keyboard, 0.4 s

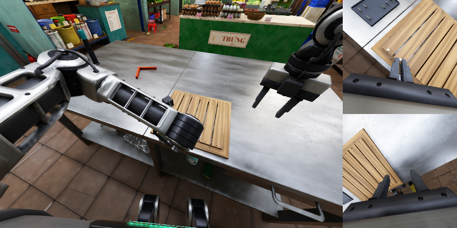R 295 256 251, 0 100 0, 77 0 -63, 54. L 8 371 248, -9 82 57, 99 0 16, 6. Base. Head 4 48. Camera 1186, 0 75 66, 100 0 0

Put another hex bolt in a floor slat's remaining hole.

L> f4 x3
